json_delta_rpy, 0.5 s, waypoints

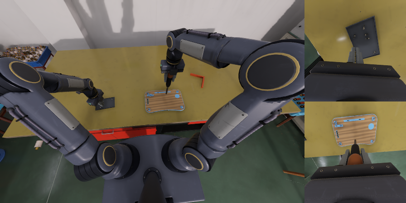R 440 -140 278, 1 0 -100, 0 -100 0, 34. L 440 336 57, 0 -1 -100, 95 -32 0, 2. Base. Camera 40 -5 719, 51 -5 -86, -9 -100 0

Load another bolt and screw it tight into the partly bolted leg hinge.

{"right": {"position": {"x": 0.6, "y": -0.5, "z": 1.3}, "rotation": {"roll": 0.2, "pitch": -0.4, "yaw": -0.1}, "grip": 0.22}, "left": {"position": {"x": -1.9, "y": 24.3, "z": -8.0}, "rotation": {"roll": 0.3, "pitch": 0.2, "yaw": -13.9}, "grip": 0.05}, "base": {"forward": 0.0, "left": 0.1, "turn_left": 0.0}}
